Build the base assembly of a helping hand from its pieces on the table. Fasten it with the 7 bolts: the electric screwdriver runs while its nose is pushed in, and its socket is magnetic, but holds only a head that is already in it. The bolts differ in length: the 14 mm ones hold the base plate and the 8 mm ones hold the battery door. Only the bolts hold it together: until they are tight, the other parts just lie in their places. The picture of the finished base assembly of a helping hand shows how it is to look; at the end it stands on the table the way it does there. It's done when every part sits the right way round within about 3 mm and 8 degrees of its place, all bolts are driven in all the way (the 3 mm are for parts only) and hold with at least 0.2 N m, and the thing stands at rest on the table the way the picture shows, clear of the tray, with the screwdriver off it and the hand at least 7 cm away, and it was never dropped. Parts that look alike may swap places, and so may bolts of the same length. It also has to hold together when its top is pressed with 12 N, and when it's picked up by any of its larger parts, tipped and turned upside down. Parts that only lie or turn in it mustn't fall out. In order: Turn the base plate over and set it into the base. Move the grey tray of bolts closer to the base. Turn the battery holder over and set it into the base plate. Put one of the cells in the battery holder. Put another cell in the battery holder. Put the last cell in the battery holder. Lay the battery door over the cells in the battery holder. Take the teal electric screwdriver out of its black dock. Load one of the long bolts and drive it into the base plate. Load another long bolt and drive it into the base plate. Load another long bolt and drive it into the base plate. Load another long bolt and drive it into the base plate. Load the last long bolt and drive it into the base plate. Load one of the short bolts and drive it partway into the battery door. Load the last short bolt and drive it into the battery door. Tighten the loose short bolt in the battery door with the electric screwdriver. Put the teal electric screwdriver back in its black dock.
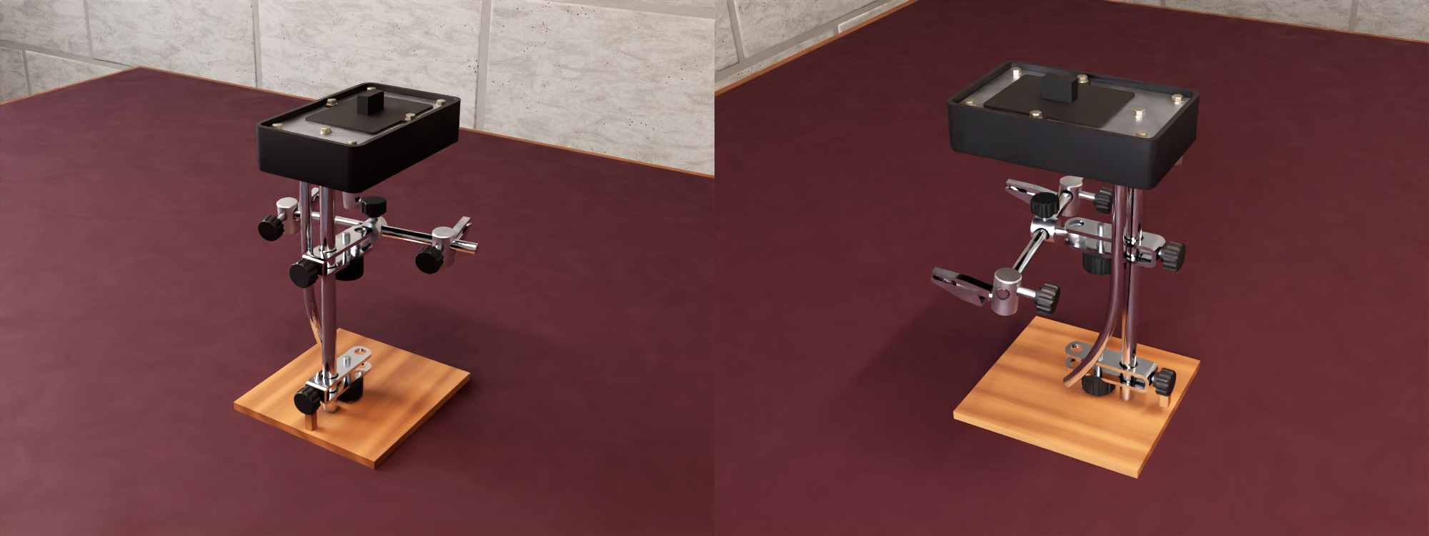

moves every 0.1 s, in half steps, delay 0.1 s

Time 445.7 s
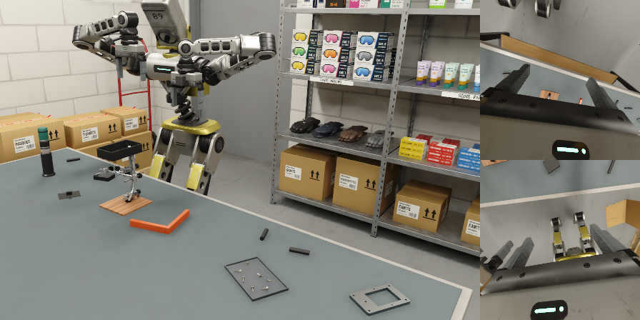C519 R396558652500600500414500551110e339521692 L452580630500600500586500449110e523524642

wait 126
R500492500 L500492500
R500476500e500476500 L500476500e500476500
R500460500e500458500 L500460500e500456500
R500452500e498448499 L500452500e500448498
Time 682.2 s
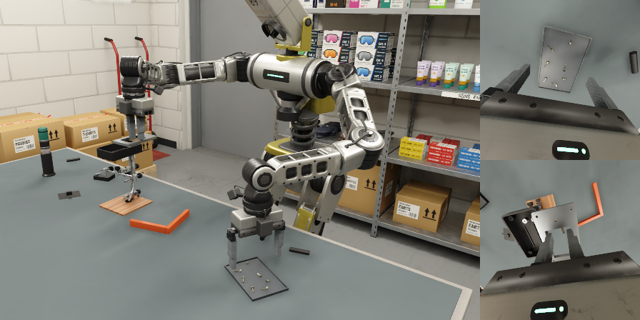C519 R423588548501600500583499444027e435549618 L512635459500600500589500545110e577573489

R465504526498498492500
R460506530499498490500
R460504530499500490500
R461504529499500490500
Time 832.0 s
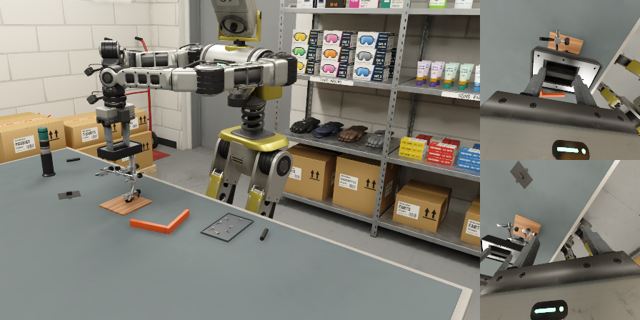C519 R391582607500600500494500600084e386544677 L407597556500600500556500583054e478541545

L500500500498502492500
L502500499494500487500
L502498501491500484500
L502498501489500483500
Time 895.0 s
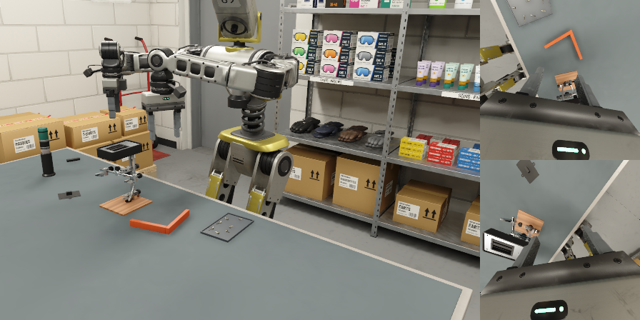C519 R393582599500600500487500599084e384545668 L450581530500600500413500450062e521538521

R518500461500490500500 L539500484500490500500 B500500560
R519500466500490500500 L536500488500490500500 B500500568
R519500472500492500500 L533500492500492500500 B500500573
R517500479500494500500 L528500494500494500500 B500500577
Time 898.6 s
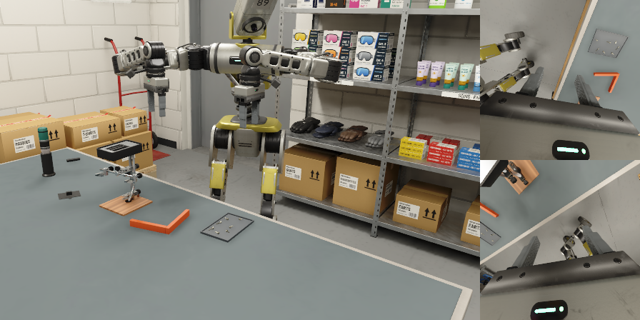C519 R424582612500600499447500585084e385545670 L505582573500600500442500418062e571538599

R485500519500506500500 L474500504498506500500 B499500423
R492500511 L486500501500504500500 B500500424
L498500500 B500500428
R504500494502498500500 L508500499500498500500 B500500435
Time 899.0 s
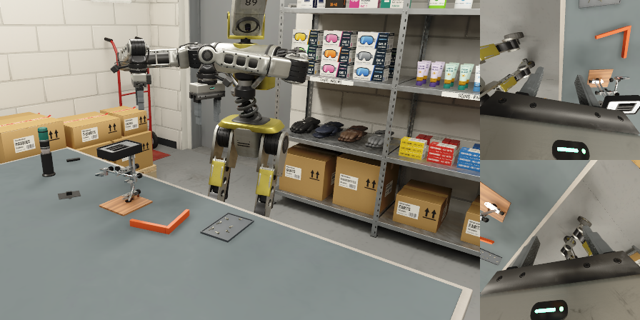C519 R404582639500600499472501596084e381545705 L471581580500600500422500437062e542538589

R508500486502496500500 L516500494500496500500 B500500443
R511500476500494500500 L526500489500494500500 B500500453
R514500467500492500500 L533500484500492502500 B500500465
R516500460500490500500 L538500482500490502500 B500500478
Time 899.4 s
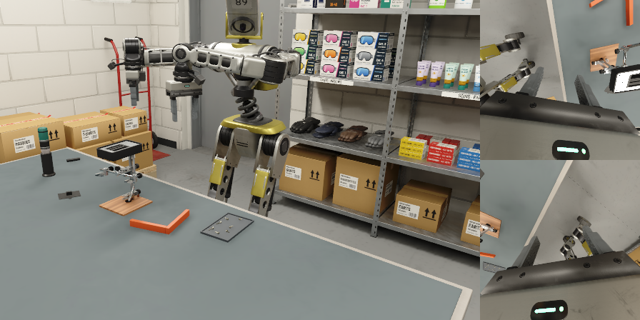C519 R397582655500600500486500599084e384545724 L454581587501600500414501449062e525538584

R518500455500490500500 L544500478500488500500 B502500492
R520500453500488500500 L547500477500488500500 B509500504
R520500455500488500500 L545502477500488500500 B523500513
R517500459500490500500 L538502481502490500500 B538501520
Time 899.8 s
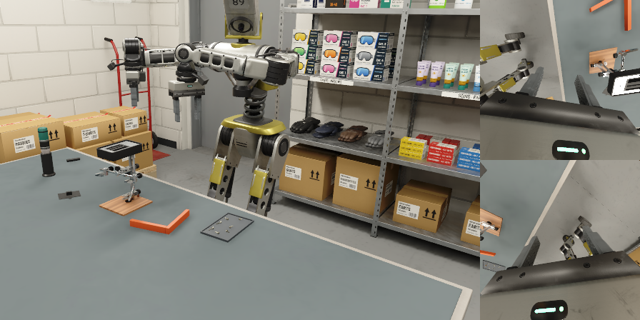C519 R398581649500600500482500598084e384546717 L459581584500600500416500445062e530539580

R512504464500492500500 L528504484502492498500 B550501526
R509502473500494500500 L525502489500494498500 B557502530
R509500483500494500500 L519500492500496500500 B560502532
R505500490 L512500495 B558502531
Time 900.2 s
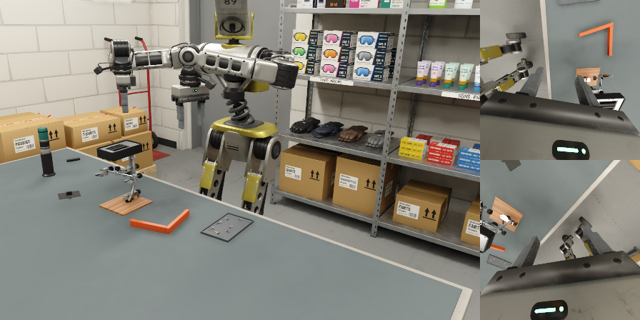C519 R394582619500600500469500595084e373546685 L463581562500600500424500434062e534539565

L504500500 B552501528
R498500506500502500500 L494500504 B542501522
R494498514500504500500 L488498506500502500500 B528500515
R490498520498506500500 L482498506500504500500 B513500507
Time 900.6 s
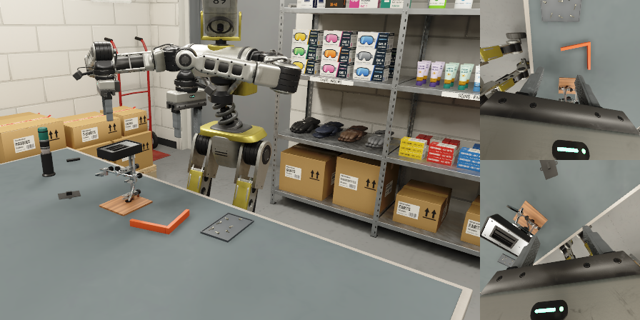C519 R388582590500600500460500592084e361546654 L462582540500600500431500428062e533539550

R487498524498506500500 L478496509498506500500
R489498524500506500500 L478496509498506500500
R492500514 L484500504500504500500
R494500506 L490502500
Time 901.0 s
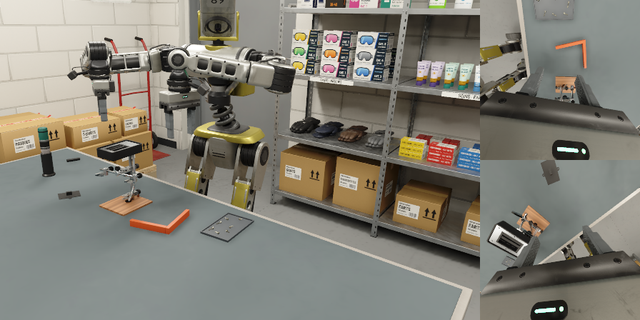C519 R385581590500600500463500593084e359546654 L458581538500600500429500430062e528539547

R498500502
L500500500
hold
hold
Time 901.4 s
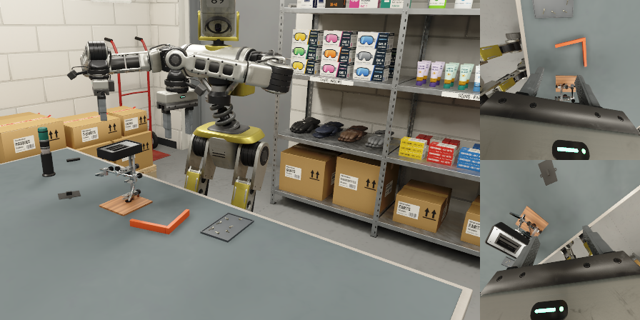C519 R385581591500600500463500593084e358546655 L457581538500600500428500430062e527539547

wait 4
E493500
E471500
E439500
E404500
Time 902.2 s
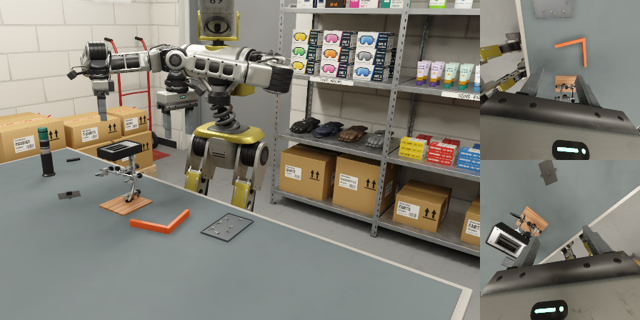C519 R385582591500600500463500593084e358546655 L457581538500600500428500430062e527539547

E378500
E364500
E364500
E379500
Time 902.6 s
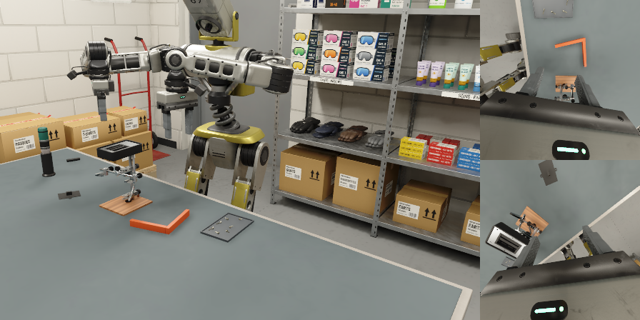C519 R385582591500600500463500593084e358546655 L457581538500600500428500430062e527539547

E407500
E443500
hold
hold
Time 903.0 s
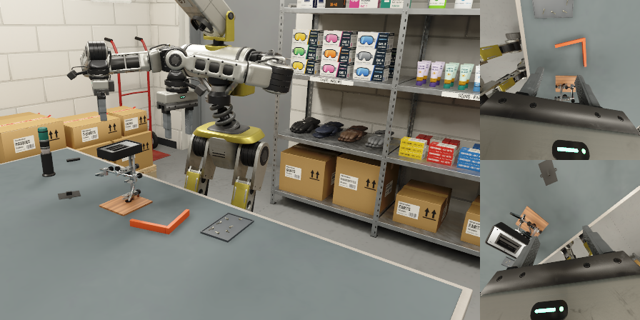C519 R385582591500600500463500593084e358546655 L457581538500600500428500430062e527539547

hold
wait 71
R499502502
R494504508500504500500
R484510518500508500484e494494525
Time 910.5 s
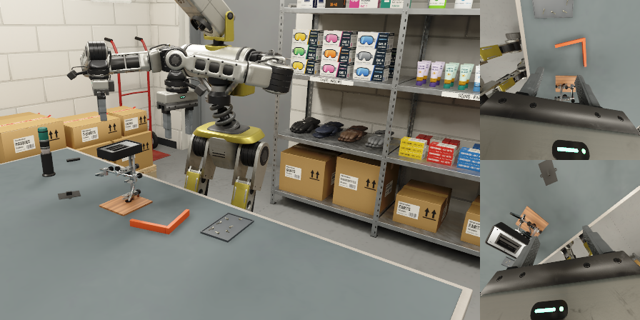C519 R385582591500600500463500593084e358546655 L457581538500600500428500430062e527539547

R472520532500514500500
R461528546500520500500
R452536559500526500500
R446540567500530500500
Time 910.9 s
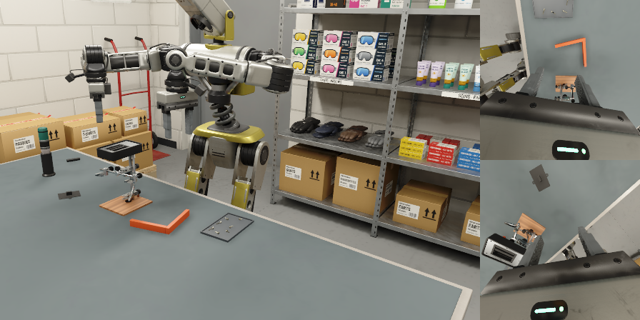C519 R379586597500600500473500596068e357546664 L457581538500600500428500430062e527539547

R442542569500532500500
R443540568500532500500
R443542568500530500500
R443544568500530500500
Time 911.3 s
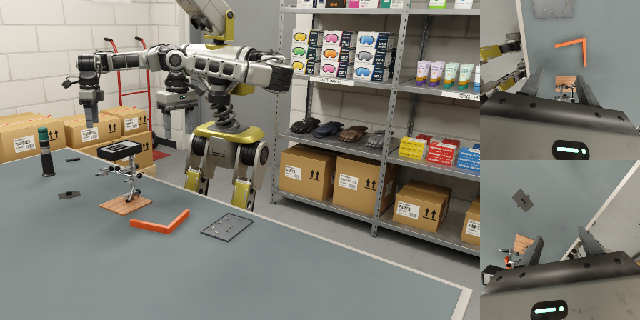C519 R367594612500600500495500600068e356546683 L457581538500600500428500430062e527539547

R443544568500530500500
R443542568500532500500
R442542566500532500500
R441540568502530501500
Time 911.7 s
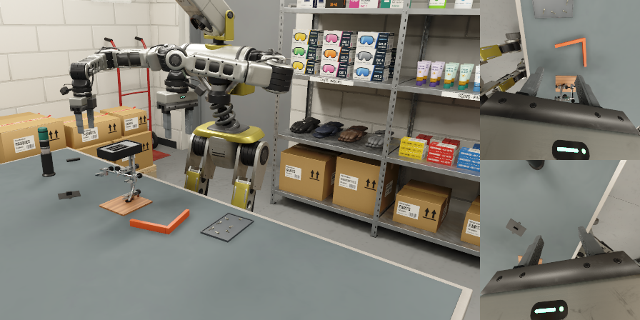C519 R355604626500600500518500598068e359543698 L457581538500600500428500430062e527539547

R442540569502530501500
R443540568500530500500
R443542568500532500500e516492532
R443542568500532500500
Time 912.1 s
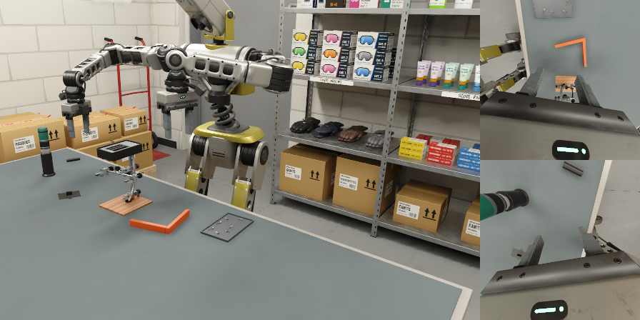C519 R343612640500600500540500592068e363539707 L457581538500600500428500430062e527539547

R443542568500530500500
R443540568500530500500
R443542568500530500500
R445542566502530501500
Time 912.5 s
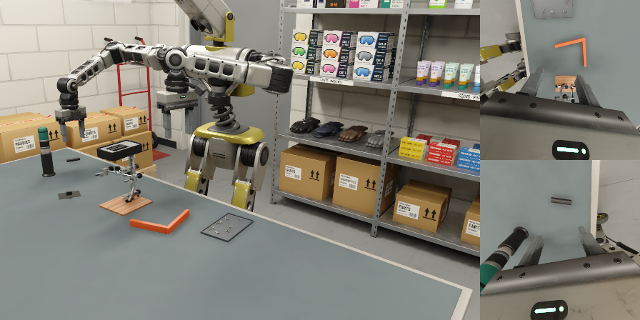C519 R331621655501600500560500580068e365538711 L457581538500600500428500430062e527539547

R446542564500530503500
R448542561499528502500
R456542550500522500500
R470544535500516500500
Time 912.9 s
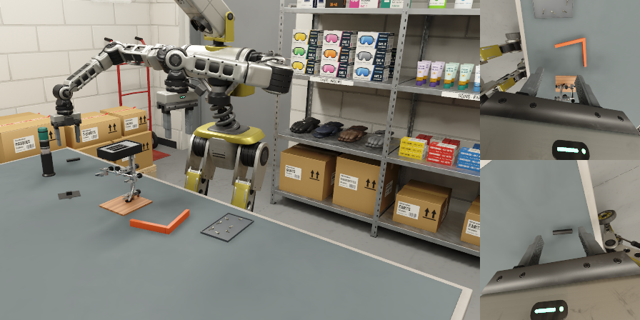C519 R319630669500600500576500565068e365538711 L457581538500600500428500430062e527539547

R483542520502510501500
R493534510
R498524503500502500500
R500514500
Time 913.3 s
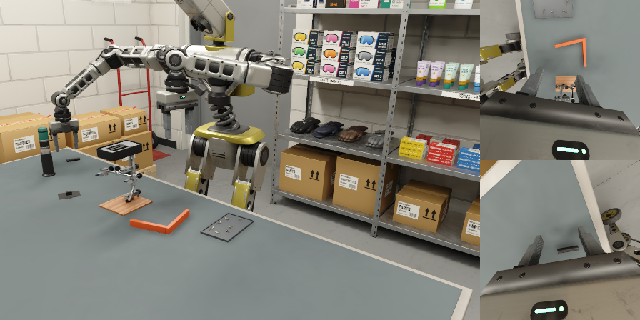C519 R315639674500600500581500559068e363542707 L457581538500600500428500430062e527539547

R500506500
R501502498
hold
hold
hold
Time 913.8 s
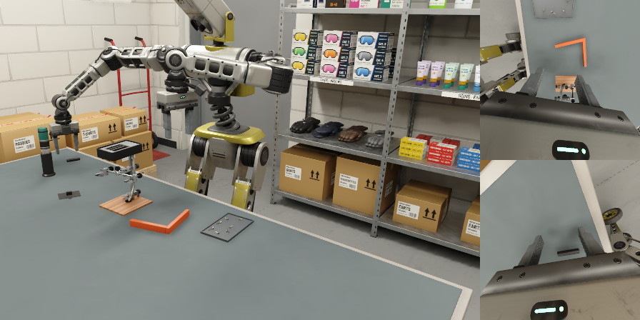C519 R315641674500600500581500558068e363543707 L457581538500600500428500430062e527539547

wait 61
R501500498497500498500
R505502494492500494500
R511502488484500488500
R519502481474500481500
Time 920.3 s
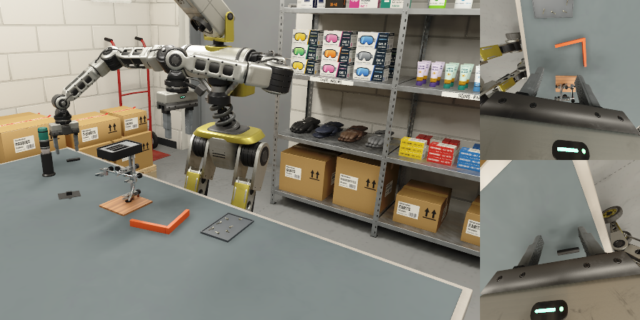C519 R315641673502600497581500558068e363543707 L457581538500600500428500430062e527539547

R522502476468502476500
R523500475462502475500
R526500474462502475500
R524500473465500477500
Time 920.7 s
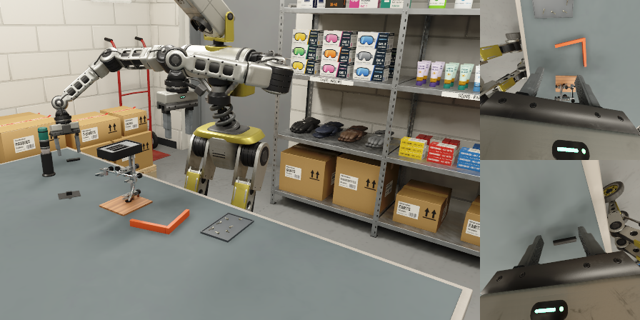C519 R320642669518595475582500558068e362545705 L457581538500600500428500430062e527539547

R520502475473500483500
R517504480484500488500e496510485
R515506486492500494500
R508504489
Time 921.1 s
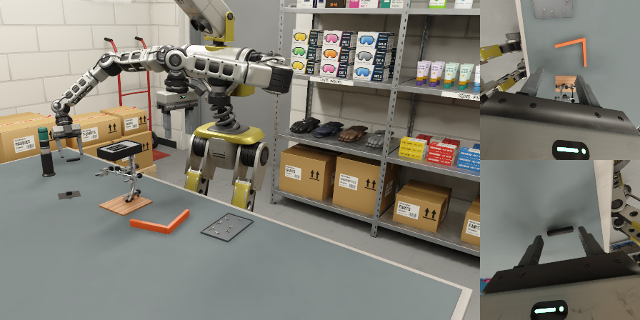C519 R324642664530585457582500558068e362549703 L457581538500600500428500430062e527539547

R507506498
hold
R500500500
hold
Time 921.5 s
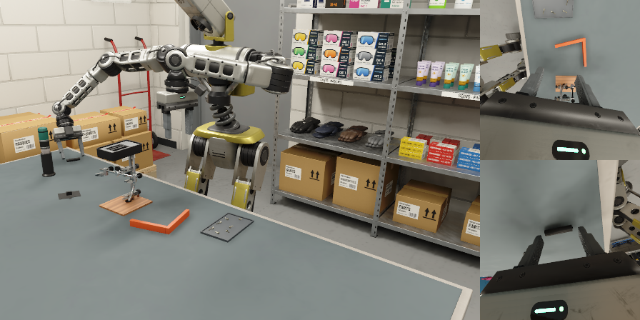C519 R326643662531584456582500558068e361549702 L457581538500600500428500430062e527539547

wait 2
R500502500
R500506500
R500510500
R500510500
R500510500
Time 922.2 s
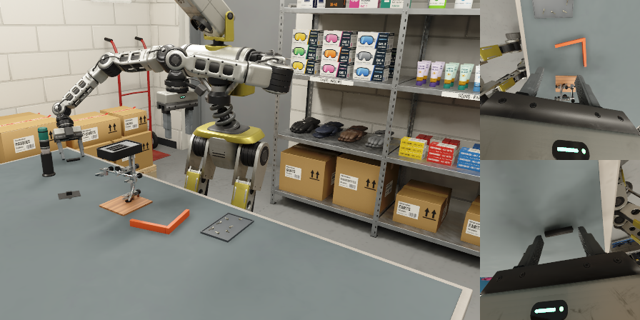C519 R326644662530584456582500558068e361550701 L457581538500600500428500430062e527539547

R500510500
R500510500
R500508500
R500500500
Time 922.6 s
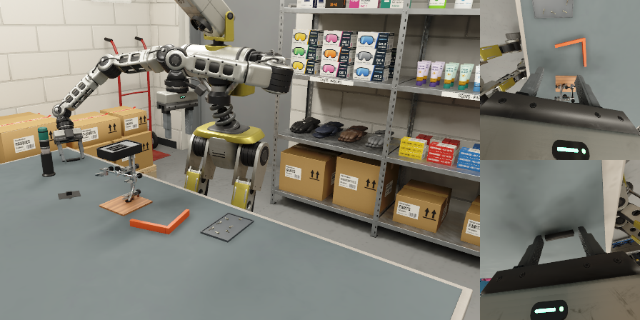C519 R326646662531584456582500558068e361551700 L457581538500600500428500430062e527539547

hold
hold
hold
hold
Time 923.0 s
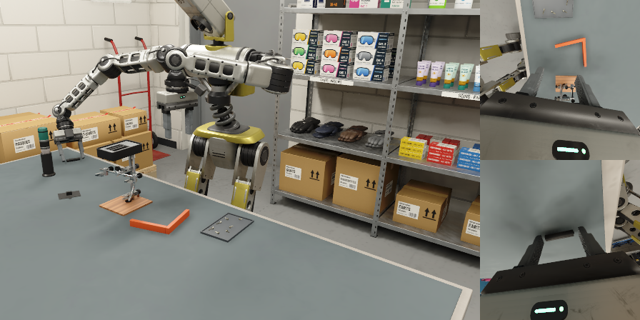C519 R326646662531584456582500558068e361551700 L457581538500600500428500430062e527539547

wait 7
R500500500500500500492
hold
R500500500500500500492
hold
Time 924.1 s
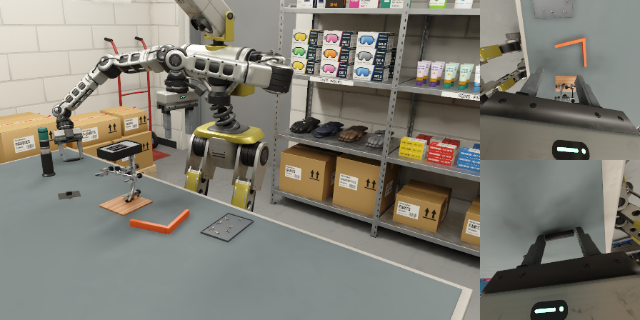C519 R326646662530584456582500558054e361551700 L457581538500600500428500430062e527539547

R502500501500500500492
hold
R500500500500502500492
hold
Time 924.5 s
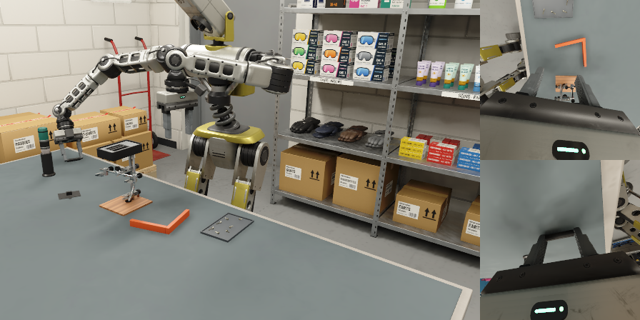C519 R326646662530584456582500558054e361551701 L457581538500600500428500430062e527539547

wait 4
R500498500
R500494500
R500484500
R500470500
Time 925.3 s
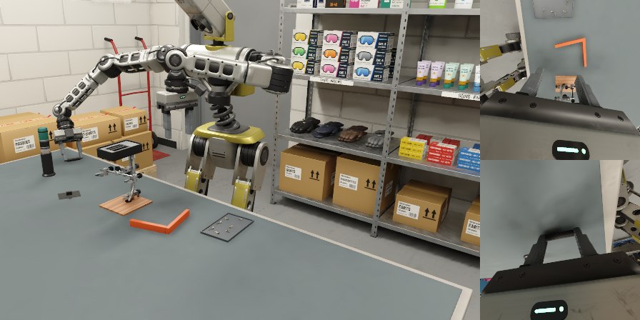C519 R326645662530585456582500557054e361551701 L457581538500600500428500430062e527539547

R500458500
R500458500
R500468500
R500484500
